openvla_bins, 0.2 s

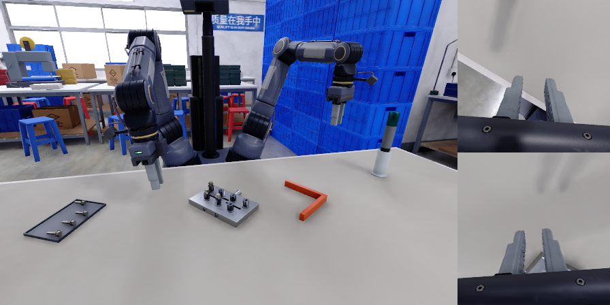R -189 78 621, 12 93 36, 1 -36 93, 20. L 385 -112 841, -1 94 35, -72 24 -65, 25. Base. Camera 369, 0 -93 -36

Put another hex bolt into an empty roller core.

91 135 117 131 128 176 45 128 128 128 128 128 128 59 128 128 128
